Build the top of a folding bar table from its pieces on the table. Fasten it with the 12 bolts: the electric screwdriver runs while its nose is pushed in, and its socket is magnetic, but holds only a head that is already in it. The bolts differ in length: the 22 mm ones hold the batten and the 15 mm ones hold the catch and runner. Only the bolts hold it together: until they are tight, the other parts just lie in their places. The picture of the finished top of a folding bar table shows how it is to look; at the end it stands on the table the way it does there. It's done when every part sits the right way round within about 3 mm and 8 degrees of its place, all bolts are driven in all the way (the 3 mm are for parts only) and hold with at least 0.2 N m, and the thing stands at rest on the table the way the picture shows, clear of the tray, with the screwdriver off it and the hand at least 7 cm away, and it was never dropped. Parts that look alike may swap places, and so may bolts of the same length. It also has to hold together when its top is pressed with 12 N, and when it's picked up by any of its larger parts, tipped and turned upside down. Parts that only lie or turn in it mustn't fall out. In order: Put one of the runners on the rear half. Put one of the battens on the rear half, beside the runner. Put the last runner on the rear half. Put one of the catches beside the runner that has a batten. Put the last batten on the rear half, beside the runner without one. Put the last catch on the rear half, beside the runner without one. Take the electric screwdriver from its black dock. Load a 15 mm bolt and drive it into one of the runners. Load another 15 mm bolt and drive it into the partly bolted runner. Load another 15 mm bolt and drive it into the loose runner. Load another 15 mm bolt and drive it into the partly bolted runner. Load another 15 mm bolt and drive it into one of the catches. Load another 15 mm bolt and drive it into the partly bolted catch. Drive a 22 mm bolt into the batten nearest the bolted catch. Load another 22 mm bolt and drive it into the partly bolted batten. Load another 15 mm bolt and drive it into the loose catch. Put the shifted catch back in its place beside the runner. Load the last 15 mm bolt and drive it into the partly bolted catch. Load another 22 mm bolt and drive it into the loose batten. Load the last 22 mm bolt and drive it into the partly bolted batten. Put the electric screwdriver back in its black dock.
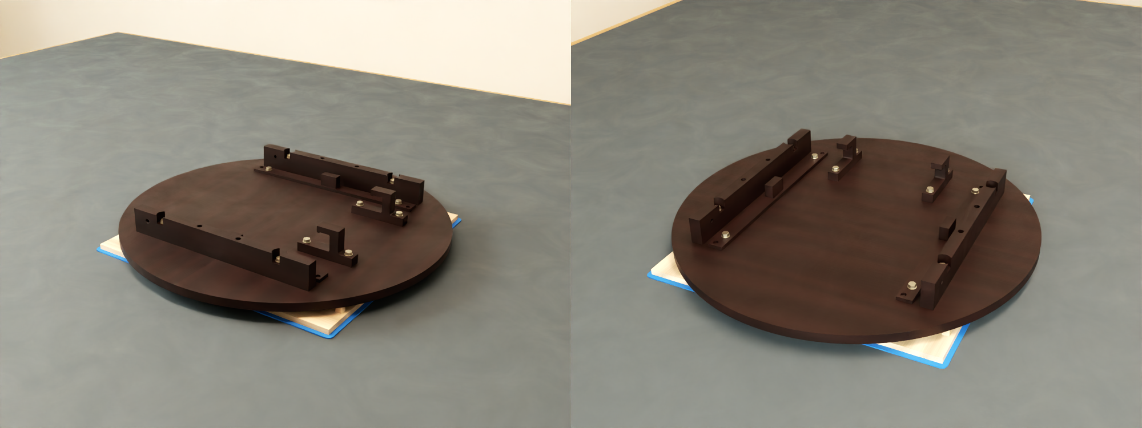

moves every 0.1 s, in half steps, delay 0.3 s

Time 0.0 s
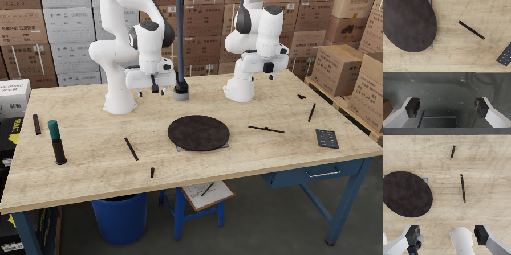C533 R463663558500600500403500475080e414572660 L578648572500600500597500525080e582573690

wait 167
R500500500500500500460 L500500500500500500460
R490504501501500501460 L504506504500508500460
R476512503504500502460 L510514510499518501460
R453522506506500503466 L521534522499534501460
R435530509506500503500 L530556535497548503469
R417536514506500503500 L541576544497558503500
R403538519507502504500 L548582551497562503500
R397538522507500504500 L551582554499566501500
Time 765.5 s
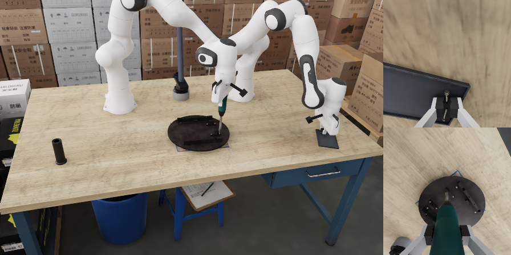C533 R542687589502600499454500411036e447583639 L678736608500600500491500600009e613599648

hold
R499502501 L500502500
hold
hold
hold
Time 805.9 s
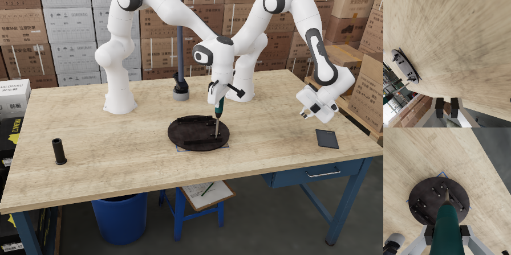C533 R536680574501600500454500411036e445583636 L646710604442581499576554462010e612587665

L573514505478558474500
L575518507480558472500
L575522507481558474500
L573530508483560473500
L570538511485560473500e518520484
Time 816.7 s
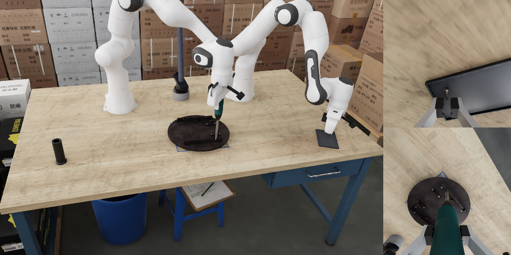C533 R536683575501600500454500411036e445583636 L685733606500600500450500413010e626599659

hold
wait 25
R500500500 L500502500
R500504500 L500506503500498500500
R500508500 L500510503500496500500
R500508500 L500510500
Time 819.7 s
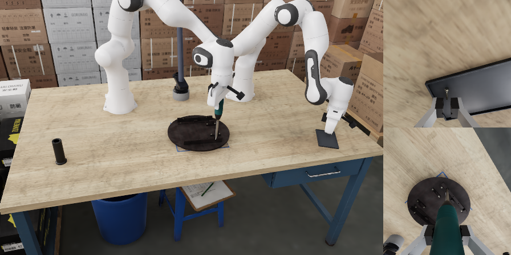C533 R536683575501600500454500411036e445583636 L685733606500600500450500413010e626599659

R500506500 L500508497
R501504501 L500506497
R503504500 L500504500
L500504500
R500502500
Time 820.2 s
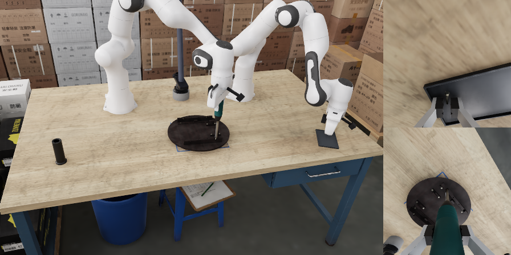C533 R536685575501600500454500411036e446584636 L685736606500600500452500412010e627600658

hold
R499502501
hold
R500504500
hold
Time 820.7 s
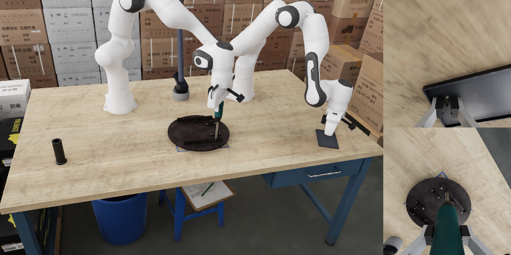C533 R537686575501600499454500411036e447584636 L685736606500600500452500412010e627601658

hold
hold
hold
hold
hold
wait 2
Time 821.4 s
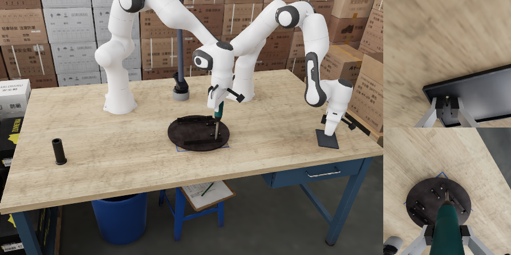C533 R537686575501600500454500411036e447584636 L685736606500600500452500412010e627601658

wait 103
L500500500500500500490
R499504501
R499506501
hold
hold
R500506500
hold
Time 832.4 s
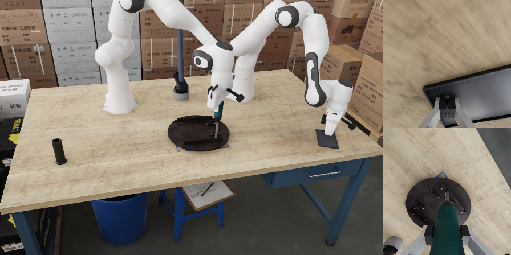C533 R536686575501600499454500411036e447584636 L685736606500600500452500412002e627601658

R500508500
hold
R499508501
hold
R497508500
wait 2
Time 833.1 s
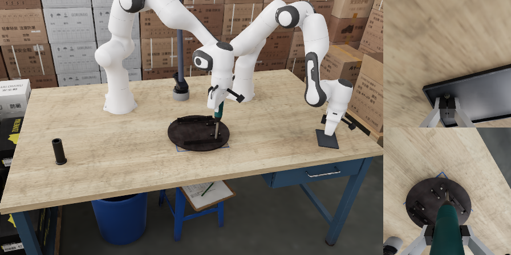C533 R536686575501600499454500411036e447584636 L685736606500600500452500412002e627601658

hold
hold
hold
hold
R499508501
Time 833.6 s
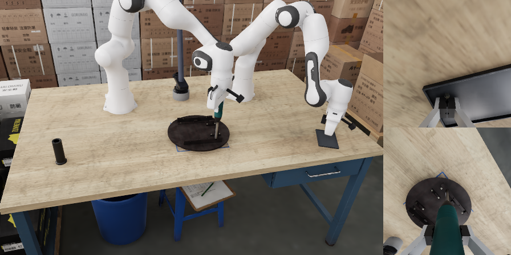C533 R536686575501600500454500411036e447584635 L685736606500600500452500412002e627601658

hold
R501508501
hold
hold
hold
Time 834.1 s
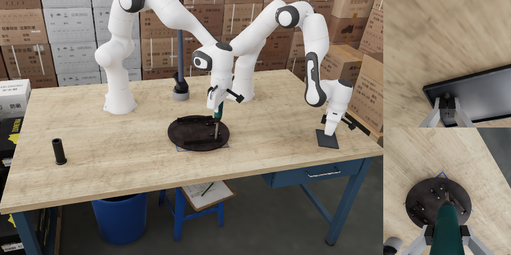C533 R536687575501600499454500411036e447584636 L685736606500600500452500412002e627601658

R500508500
hold
hold
R499508501
hold
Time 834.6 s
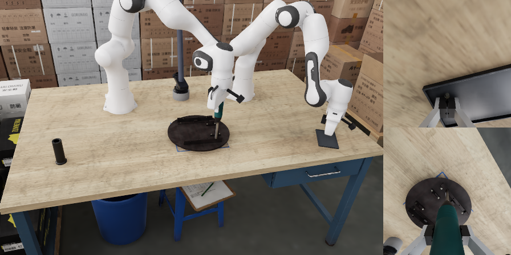C533 R537687575501600499454500411036e447584635 L685736606500600500452500412002e627601658

hold
hold
hold
R499508499
hold
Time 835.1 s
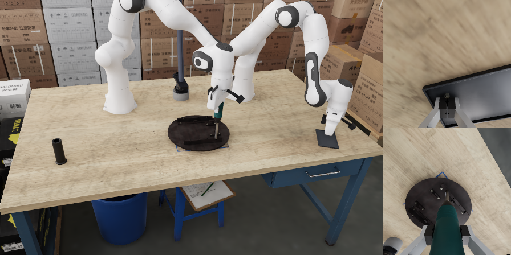C533 R536687575501600499454500411036e447584635 L685736606500600500452500412002e627601658

hold
R499508501
hold
hold
hold
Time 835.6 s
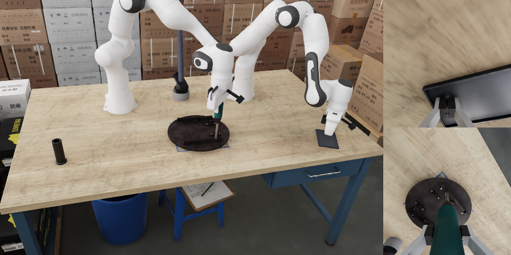C533 R536687575501600500454500411036e447584635 L685736606500600500452500412002e627601658

hold
hold
hold
hold
hold
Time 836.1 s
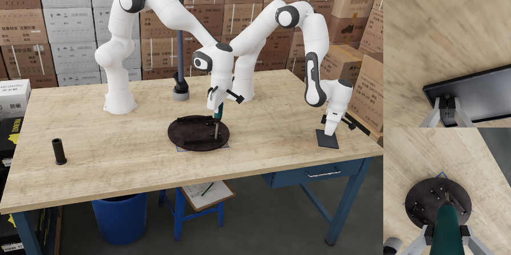C533 R536687575501600499454500411036e447584635 L685736606500600500452500412002e627601658

R500508500
hold
hold
R499508501
hold
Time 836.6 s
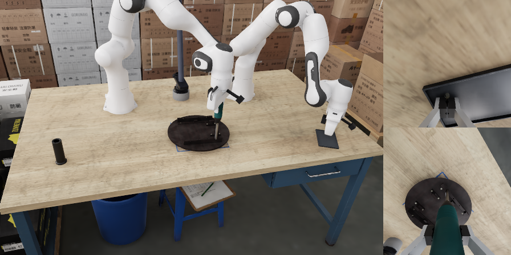C533 R536687575501600500454500411036e447584635 L685736606500600500452500412002e627601658

R500508500
hold
hold
hold
R497508500
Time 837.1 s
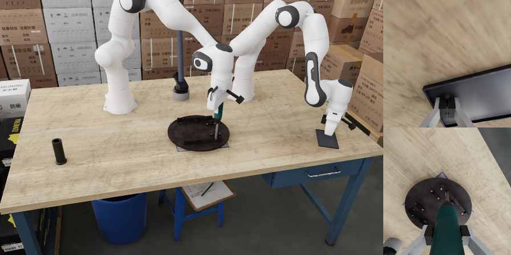C533 R536688575501600499454500411036e447585635 L685736606500600500452500412002e627601658

hold
R499508501
hold
hold
hold
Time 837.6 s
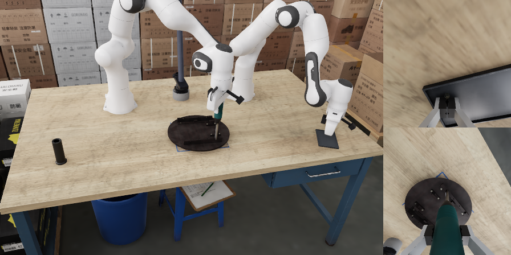C533 R536688575501600500454500411036e447585635 L685736606500600500452500412002e627601658

hold
hold
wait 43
R499496501 L499488499500498500500
R500480500 L497472500500496503500
R501458501 L492450500504482510500
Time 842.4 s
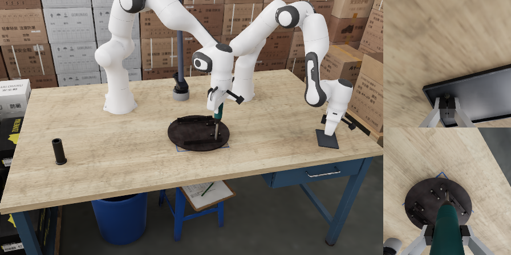C533 R536688575501600499454500411036e447585635 L685736606500600500452500412002e627601658

R507434504500498500500 L482440501508462520500
R524424511 L461438496510448526500
R544430524500496500500 L441446495513442529500
R561436536500496500500 L427458495516440529500
R571436543499496499500 L422466496519440529500
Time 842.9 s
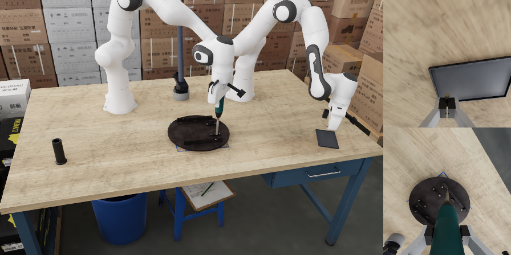C533 R537678575502600499455500411036e444583637 L682726606491600502470499405002e624596661

R573436546 L424476498520440528500e476486501
R575434545 L427480498523442528500
R572432542500502500500 L424484495525442526500
R571432541 L425484493527442526500
R563444532500502500500 L422484493529442525500
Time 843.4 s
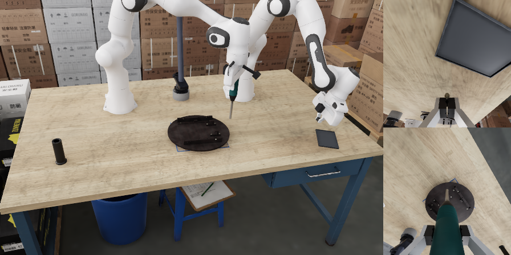C533 R554662585502600499457500410036e447584639 L664717605465594505523513404002e617590664

R556460524501502499500 L418482494530444526500
R539488515501504499500 L415484492532446525500
R520512506 L421490489535446525500
R506522500 L423494488537448525500
R501514499 L425492488537450525500
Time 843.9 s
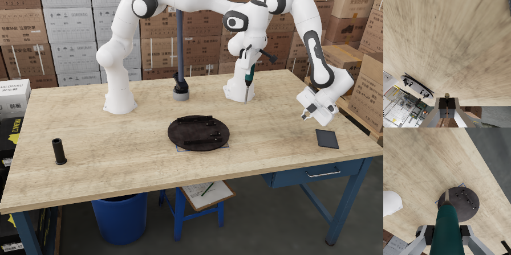C533 R570648594502600499455500411036e457590639 L644712603443582503561545435002e613587664

L425490490537450525500
L425490490540452525500
R499498501 L425490490543454525500
L430494489544456527500
L432494492544456527500
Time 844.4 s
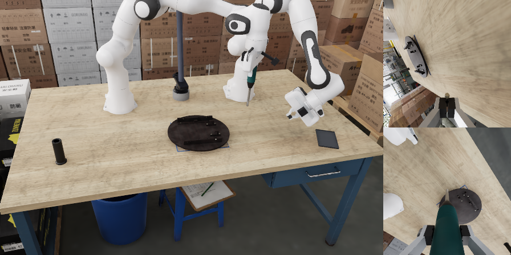C533 R572651594502600499454500411036e459592638 L624710601426568497567573488002e610586664

L430494492546458528500
L430492492546460528500
L431492493547464530500
L431492493548466531500
L432492492550466530500
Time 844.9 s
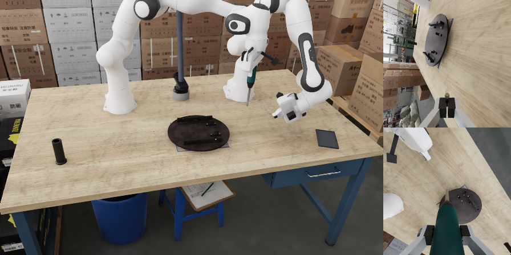C533 R572651594502600499454500411036e459592638 L605708598414551490542579544002e608586662

L432490492551468531500
L435488492551472534500
L435488492551474534500
L438488492551476534500
L445490494548480534500
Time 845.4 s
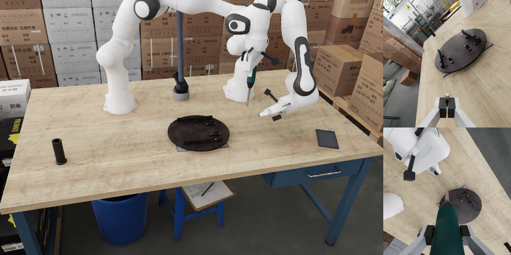C533 R572651594502600499454500411036e459592638 L587706596407532481502555584002e606586661

L456494497543484531500
L472494499532488525500
L484494498523492519500
L496498498514496512500
hold
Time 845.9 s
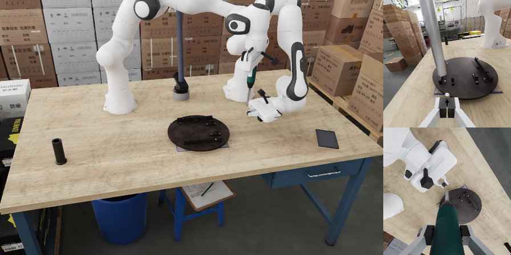C533 R572651594502600499454500411036e459592638 L573704595405514473475510596002e604588658

L500500500
hold
hold
hold
hold
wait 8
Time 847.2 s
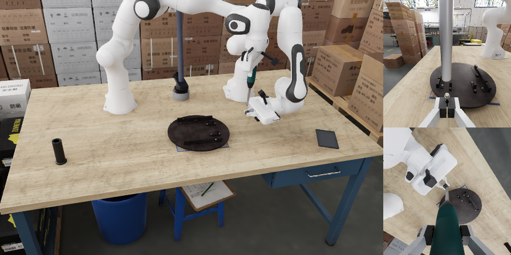C533 R572651594502600499454500411036e459592638 L571703595405509472472500596002e605589657

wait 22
R500508500
R501518501
R501526501
R501522501
R500518500
R500512500
R500506497500502500500
R500502497500504500500
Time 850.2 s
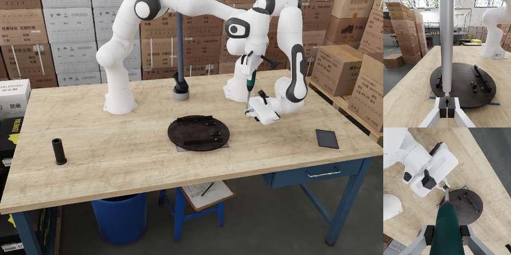C533 R572655595502600499454500411036e459592638 L571703595405509472472500596002e605589657

R497502500500510500500
R497500503500518500500
R498500504500530500500 L500498500
R503500503500538500500
R503500500500544500500
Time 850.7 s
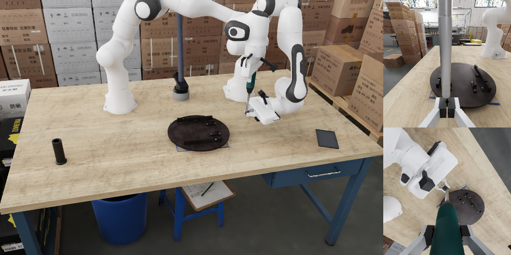C533 R572658594502600499451500413036e460592638 L571703595405510472472500596002e605589656

R501502499500548500500
R497502497501550499500e502500511
R499500499501550499500
R500498500500552500500
R500498500500552500500
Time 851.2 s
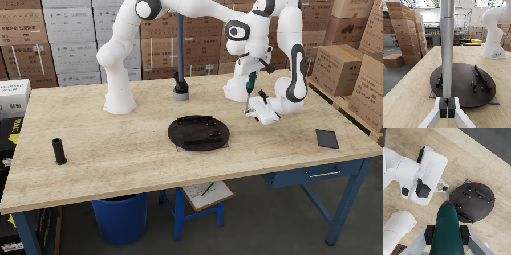C533 R572658595501600499423500436036e460592639 L572703595405510472472500596002e605589657

R500498500500550500500
R500498500500550500500
R501498501499550501500
R500498500500550500500
R500498500500550500500
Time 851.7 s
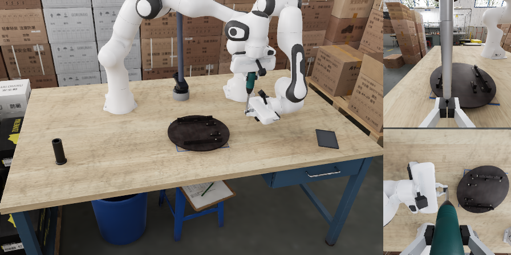C533 R572659594501600499402501478036e461593641 L571703595405510472472500596002e605589657

R500498500500548500500
hold
R500500500499498499500
R499500501499488499500
R499500499
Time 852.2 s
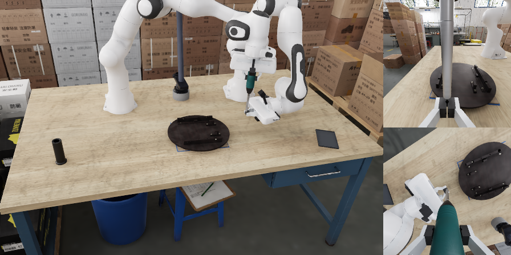C533 R572659595500600499403500525036e462593642 L571703595405509472472500596001e605589657

R499500499500502500500
R501500499500506500500
hold
hold
R500500500
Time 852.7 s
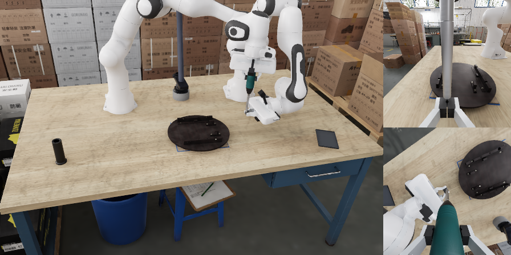C533 R571659595501600499403501524036e461593642 L571703595405510472472500596001e605589657

hold
hold
hold
hold
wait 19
R500500500500502500500
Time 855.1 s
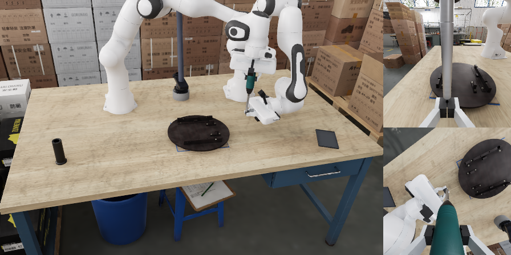C533 R572659595500600499403501525036e462593642 L571703595405510472472500596001e605589657

hold
hold
hold
hold
hold
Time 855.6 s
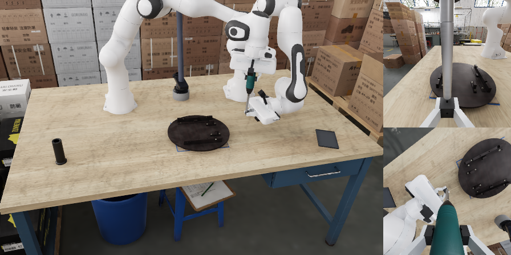C533 R572659595500600499404501526036e462593642 L571703595405510472472500596000e605589657

hold
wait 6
L500498500500500500514
L500500500500500500509
hold
R500498500
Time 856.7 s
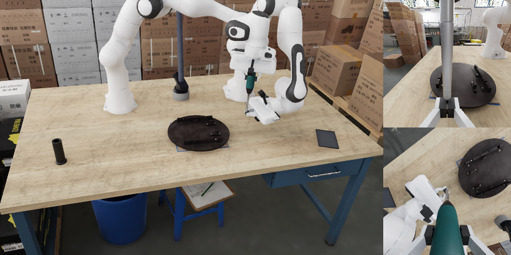C533 R572659595500600498403501526036e462593642 L571703595405510472472500596001e605589657

hold
L508500503
L520498506
R493500496501494499500 L535494514
R483502491504486499500 L543488523
